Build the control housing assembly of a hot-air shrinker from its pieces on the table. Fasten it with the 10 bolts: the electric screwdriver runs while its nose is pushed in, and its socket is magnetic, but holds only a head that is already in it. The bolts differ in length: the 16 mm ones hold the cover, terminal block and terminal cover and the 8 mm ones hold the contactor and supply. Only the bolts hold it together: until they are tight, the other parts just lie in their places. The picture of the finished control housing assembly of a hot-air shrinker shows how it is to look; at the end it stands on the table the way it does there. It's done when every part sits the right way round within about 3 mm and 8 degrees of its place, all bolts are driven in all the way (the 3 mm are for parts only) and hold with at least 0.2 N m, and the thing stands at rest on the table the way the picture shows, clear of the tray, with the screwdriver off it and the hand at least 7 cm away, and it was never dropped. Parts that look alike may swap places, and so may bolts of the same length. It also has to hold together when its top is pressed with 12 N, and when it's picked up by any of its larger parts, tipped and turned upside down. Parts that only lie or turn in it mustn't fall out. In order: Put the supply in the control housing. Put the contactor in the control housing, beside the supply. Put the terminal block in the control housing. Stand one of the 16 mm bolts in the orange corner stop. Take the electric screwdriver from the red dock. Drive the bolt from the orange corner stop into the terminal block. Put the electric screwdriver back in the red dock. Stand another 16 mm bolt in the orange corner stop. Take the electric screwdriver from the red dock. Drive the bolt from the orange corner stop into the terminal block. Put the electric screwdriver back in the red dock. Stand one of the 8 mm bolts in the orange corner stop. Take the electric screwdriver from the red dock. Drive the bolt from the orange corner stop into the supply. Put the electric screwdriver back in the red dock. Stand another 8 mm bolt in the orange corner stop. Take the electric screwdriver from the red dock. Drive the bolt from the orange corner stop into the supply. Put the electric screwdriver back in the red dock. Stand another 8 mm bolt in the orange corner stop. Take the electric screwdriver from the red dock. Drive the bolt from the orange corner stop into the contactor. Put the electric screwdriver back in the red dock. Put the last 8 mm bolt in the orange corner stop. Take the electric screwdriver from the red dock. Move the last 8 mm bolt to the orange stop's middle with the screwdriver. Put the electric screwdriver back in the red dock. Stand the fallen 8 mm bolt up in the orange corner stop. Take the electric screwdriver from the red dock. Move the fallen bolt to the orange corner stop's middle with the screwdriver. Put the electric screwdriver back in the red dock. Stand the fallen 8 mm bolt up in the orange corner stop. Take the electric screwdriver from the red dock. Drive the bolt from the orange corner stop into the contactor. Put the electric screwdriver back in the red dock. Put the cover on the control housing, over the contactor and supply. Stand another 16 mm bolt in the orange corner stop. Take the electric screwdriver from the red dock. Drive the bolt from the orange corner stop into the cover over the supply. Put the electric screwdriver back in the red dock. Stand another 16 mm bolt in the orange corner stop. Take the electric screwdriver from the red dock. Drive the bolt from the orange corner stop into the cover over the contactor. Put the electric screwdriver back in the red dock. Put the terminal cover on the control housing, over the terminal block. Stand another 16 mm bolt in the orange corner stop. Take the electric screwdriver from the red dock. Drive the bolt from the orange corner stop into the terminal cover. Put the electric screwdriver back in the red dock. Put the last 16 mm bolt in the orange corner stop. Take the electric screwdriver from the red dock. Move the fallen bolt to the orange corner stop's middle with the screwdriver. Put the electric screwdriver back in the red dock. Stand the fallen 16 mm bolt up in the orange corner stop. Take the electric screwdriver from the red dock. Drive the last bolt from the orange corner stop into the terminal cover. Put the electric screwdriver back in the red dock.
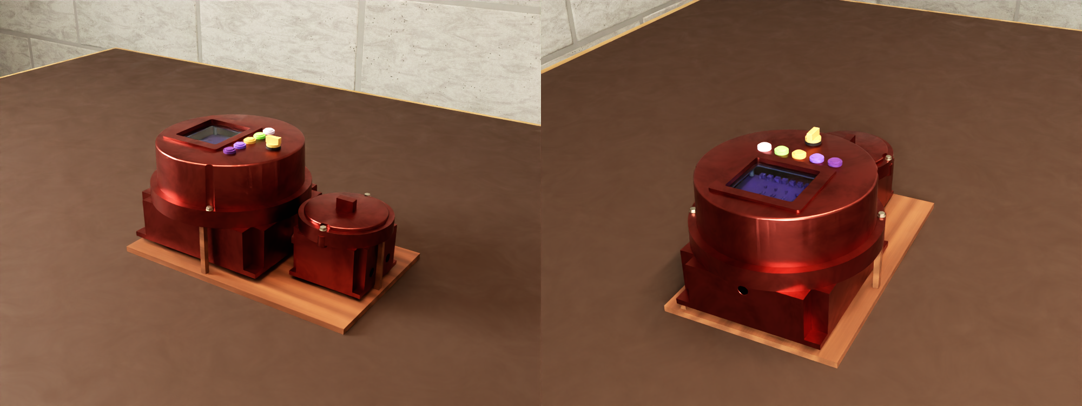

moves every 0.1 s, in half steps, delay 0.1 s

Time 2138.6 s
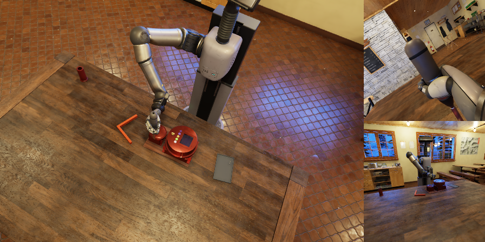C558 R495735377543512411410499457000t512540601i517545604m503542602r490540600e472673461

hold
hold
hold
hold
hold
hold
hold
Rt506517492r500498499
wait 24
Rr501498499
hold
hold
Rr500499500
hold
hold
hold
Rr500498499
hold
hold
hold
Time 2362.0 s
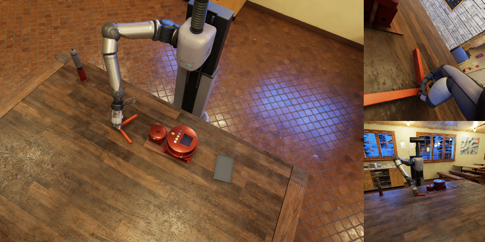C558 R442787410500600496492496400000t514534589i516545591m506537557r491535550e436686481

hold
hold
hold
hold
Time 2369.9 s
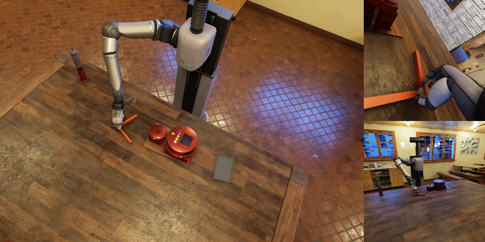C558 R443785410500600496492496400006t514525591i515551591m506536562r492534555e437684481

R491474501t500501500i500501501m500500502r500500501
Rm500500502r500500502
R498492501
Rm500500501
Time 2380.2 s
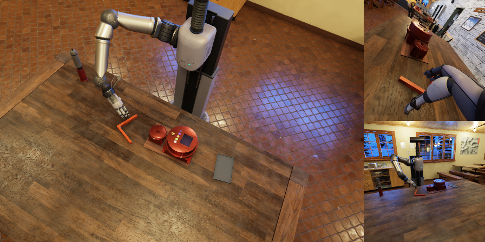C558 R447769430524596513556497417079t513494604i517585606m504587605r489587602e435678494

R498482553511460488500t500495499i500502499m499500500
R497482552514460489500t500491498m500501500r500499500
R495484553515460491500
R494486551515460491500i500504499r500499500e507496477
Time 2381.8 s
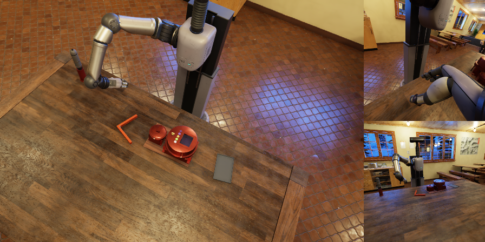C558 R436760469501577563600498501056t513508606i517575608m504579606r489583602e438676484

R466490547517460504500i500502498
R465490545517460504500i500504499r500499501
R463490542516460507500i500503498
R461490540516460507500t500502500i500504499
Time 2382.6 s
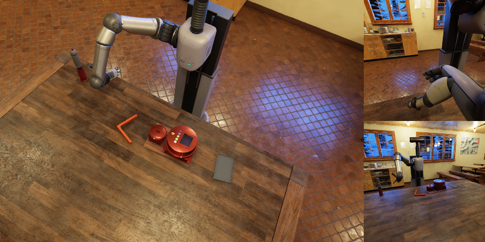C558 R421756485463563568587499549062t513505606i518581607m504579606r490581603e441673480

R456490527512460511500t500487499i500504498m500504500
R456490525512460511500m500505500
R457492522510460513500
R459494521510460513500t500494499e509494492
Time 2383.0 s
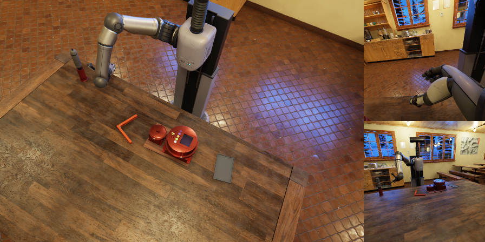C558 R412754490442554561572499569062t513504606i518578606m504579606r490581603e443671477

R459496521509460515500
R461498520509460515500
R460498515508460516500
R459498514507460515500
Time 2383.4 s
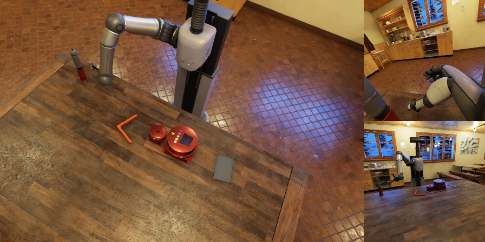C558 R403754494424545548553499585070t513498605i518581605m504581606r490581603e445670475

R460500511505460516500
R459502509505460516500e503510486
R461504505503460517500
R464504503503460517500
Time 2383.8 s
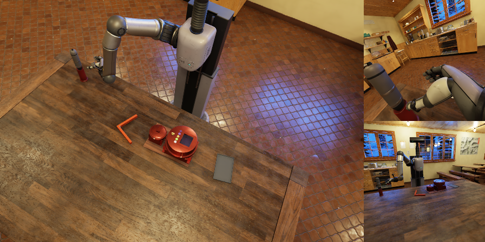C558 R395754495411536528530500595070t513498605i518581605m504581606r490581603e446671472

R469506503502462515500
R475506501501466513500
R480506503499472510500
R485504502500480507500
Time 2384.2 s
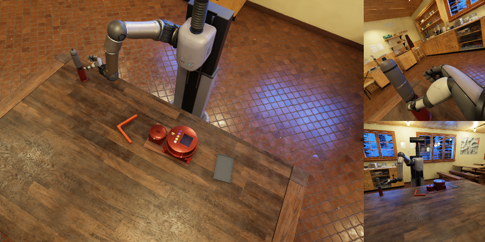C558 R389755495404526507507500600070t513498605i518581605m504581606r490581603e447674469

R492502503499488506500
R498500501499494503500
hold
R502498499
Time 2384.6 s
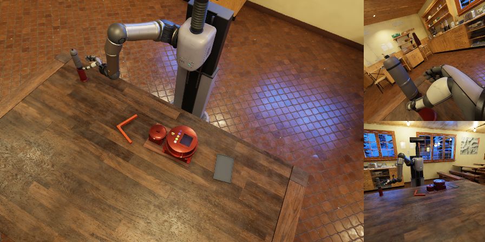C558 R386755495403523498498500600070t513498605i518581605m504581606r490581603e446677467

Re494500506
hold
hold
hold
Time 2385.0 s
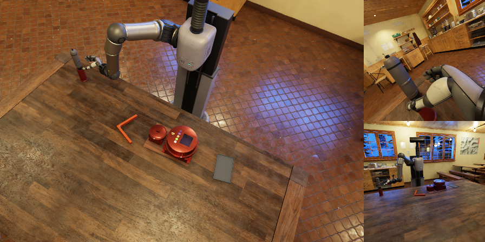C558 R386755495403523497497500600070t513498605i518581605m504581606r490581603e446676468

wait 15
R498498501
R487498501
R469496500499500498500
R452496499497500499500
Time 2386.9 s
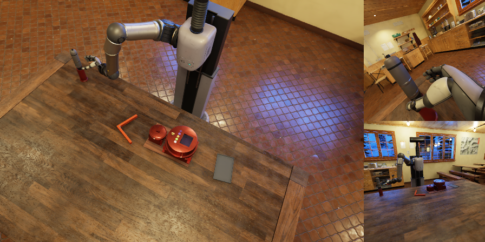C558 R385755495403523497497500600070t513498605i518581605m504581606r490581603e446676468

R442496498496500498500
R442498498e484508519
R447498498
R451498497
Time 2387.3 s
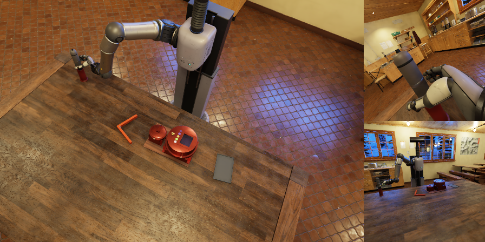C558 R374755495403524497498502600070t513498605i518581605m504581606r490581603e444677471

R454496498
R460496496
R470496497
R484498501
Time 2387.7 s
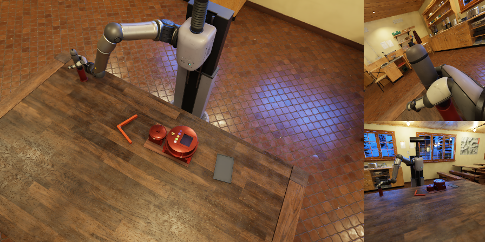C558 R366755495403524497498502600070t513498605i518581605m504581606r490581603e442680473

hold
hold
R502498499t500506500i500494500m500494500r500495500
Rt500511500i500488500m500488500r500489500
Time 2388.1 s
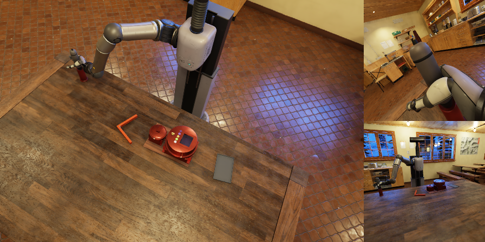C558 R365755495403524497498502600070t513498605i518580605m504580606r490581603e441681473

Rt500511500i500489500
Rt500502500i500499500m500500499
Rt501512499i500494500m500497499r500496500
Rt501524496i500487499m500493499
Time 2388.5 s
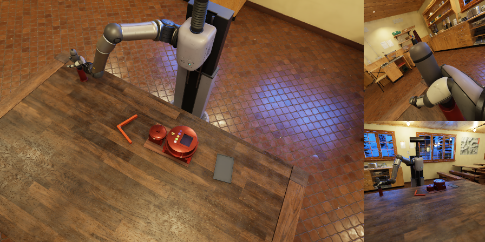C558 R364755495403524497498502600051t513508605i518571606m504572605r490571603e441681473

Rt502534491i499480496m500488498
Rt499494501i500503500m500499501
Rt499482503m500504501
hold
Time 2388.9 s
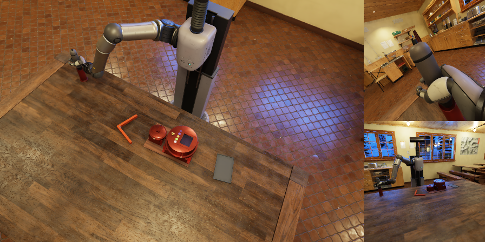C558 R364755495403524497497502600023t513526603i517560605m504564605r490569603e441681473

hold
Ri500501500
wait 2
Rt500501500i500498500m500498500r500495500
Rt500509499i500496500
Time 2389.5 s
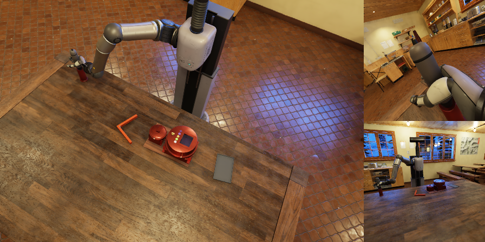C558 R364755495403524497497502600045t513510605i518568605m504568605r490569603e441681473

Rt501520496i500490499m500495499
Rt503531491i500483497m500491498
Rt503527491i500483496m500490498
Rt499487503i500505501m500500501
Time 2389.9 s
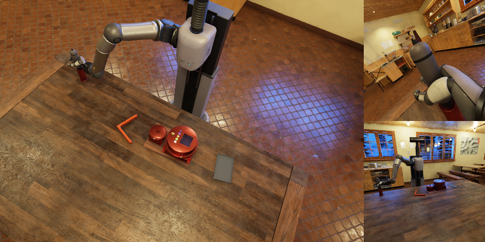C558 R364755495403524497497502600020t513528602i518558605m504563604r490564603e441681473

hold
hold
hold
hold
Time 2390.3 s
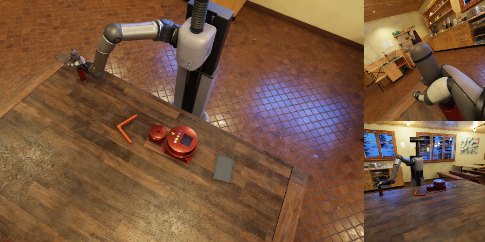C558 R364755495403524497498502600031t513519604i518562605m504563605r490564603e441681473

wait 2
Rt500503500i500499500r500496499
Rt501510498i500495499m500498499
Rt501517496i500491498m500496499r500497500
Rt502520494i500489497m500494498
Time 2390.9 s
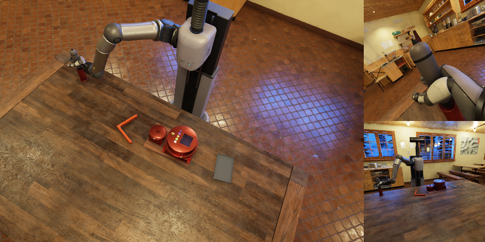C558 R364755495403524497497502600031t513519604i518562605m504563605r490561602e441681473

Rt501516495i500491498m500494499r500497500
Rt502517493i499489497m500492498
Rt501510496i500493498m500494499
Rt498482506i500507503m500501502
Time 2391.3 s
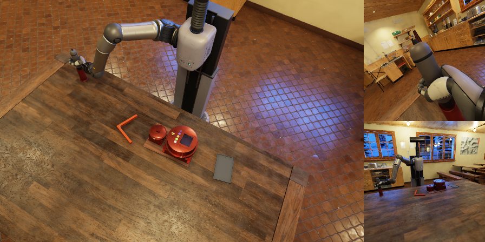C558 R364755495403524497497502600000t514540598i517549602m504555603r490558602e441681473

Rt498482507r500496500
Rt499492504i500503501m500503501r500494500
Rt501511497i500493498m500497499r500497500
Rt502516495i500491498m500496499
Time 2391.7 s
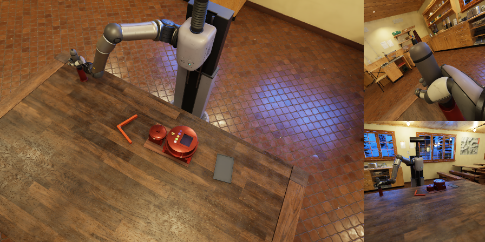C558 R364755495403524497498502600015t513527603i517555605m504555605r490556602e441681473

Rt502516494i500492498m500495499r500498500
Rt502518491i499489496m500494498r500497500
Ri499489495m500495498
Rt502515492i499486494m500495498r500497500
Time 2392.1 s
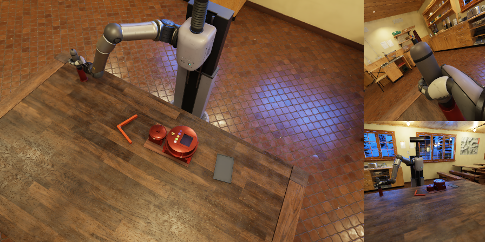C558 R364755495403524497498502600000t514541599i517548603m504550603r490552602e441681473

Rt503513494i500485494m500496499r500497500
Ri500485493m500496499
Rt503514493i500485493r500498500
Rt504515492i500485493m500496499r500498500
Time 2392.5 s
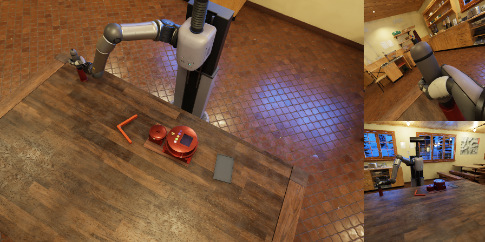C558 R364755495403524497498502600000t513543599i517547603m503546602r490548602e441681473

Ri502484493
hold
Rr500499500
Ri502483492
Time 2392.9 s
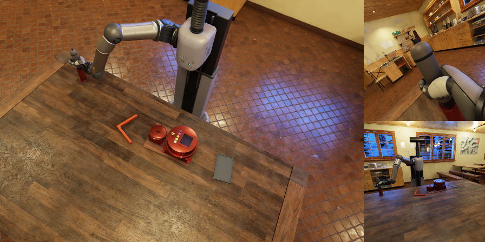C558 R364755495403524497498502600000t512543599i514547604m503545603r490546602e441681473

Ri503482492r500499500
R503490501t503511495i501485493m501498499
R504478502t502508497i499490496m500499500
R502458503t503506498i501491496e506464513
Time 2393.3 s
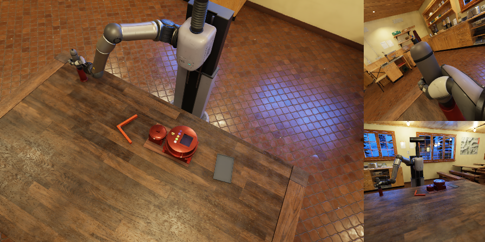C558 R364755495403524497498502600000t512543599i516546604m503545603r490546602e441681473

R504438502t503505499m500500501
R506422501t502504499r500498499
R504414500t502504499i499492497m500501500
R503414498499500498500e527432516
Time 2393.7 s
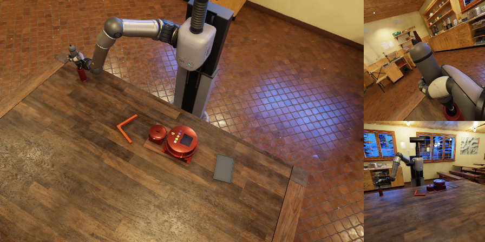C558 R364746495403524497497502600000t512541601i518546603m503545604r490545602e443673475

R502416499t502504499
R501426502
R503442501t503503499r500501500
R504460500i500493497e512476511
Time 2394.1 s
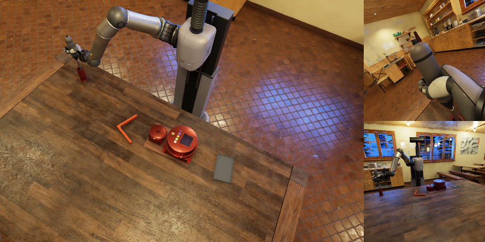C558 R364732495403524497497503600000t512540601i517546604m503546603r490544601e448662477

hold
R503490501
Rt502503500
Ri499494498
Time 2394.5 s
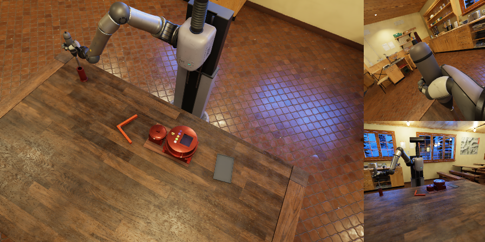C558 R365727495403524497497503600000t512540601i518546604m503546603r490545601e450658478

hold
Rt503504499
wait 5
Rt503504499
hold
hold
hold
Ri499493497
hold
hold
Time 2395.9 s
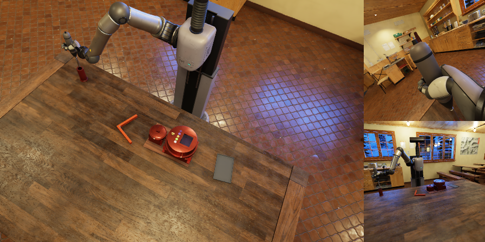C558 R364727495403524497497503600000t513539602i518546604m503546603r490545601e450658478

hold
hold
Rt504505498
hold
hold
Rt503504499
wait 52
R506496501
R510498505501506497500
R517498513501512497500
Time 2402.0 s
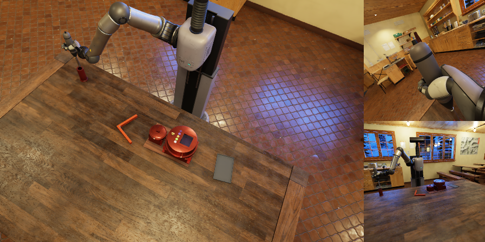C558 R365727495403524497498503600000t513538602i517546604m503546603r490545601e450658478

R530500522501520497500
R540500530501528497500
R550500535501536497500e499498503
R555502536501540497500
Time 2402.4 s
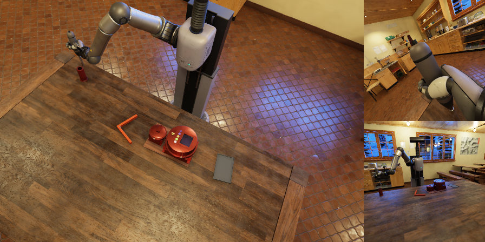C558 R370728499404526510511502599000t513538602i517546604m503546603r490545601e451658478

R561502538500542496500
R565502537501544494500
R568502533501544494500e496500509
R572504528500546496500
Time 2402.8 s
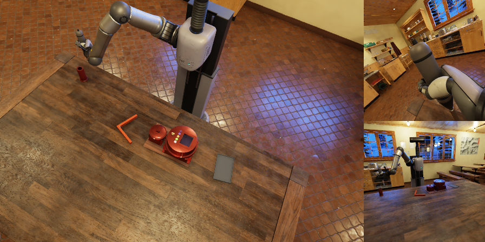C558 R380729507410527535536501593000t513538602i517546604m503546603r490545601e451657478

R576504524500546496500
R578504520500544496500
R579504514500544496500
R580504507498544497500e492502510
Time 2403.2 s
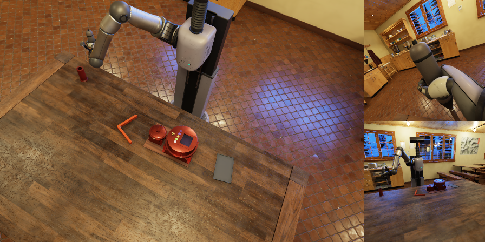C558 R394730511423529557560500580000t513538602i517546604m503546603r490545601e451657479

R581504502498546497500
R582504499498546497500
R584504495498546497500
R586504491498544497500
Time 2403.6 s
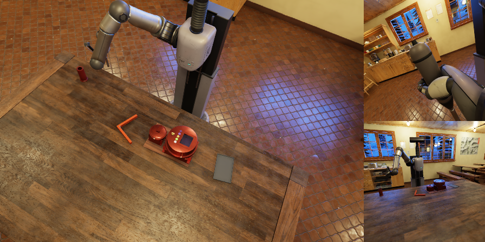C558 R409732512442531576580500561000t513538602i517546604m503546603r490545601e450657480

R586502487498544497500
R584502483498544497500
R582502477498546497500
R581502471496546498500
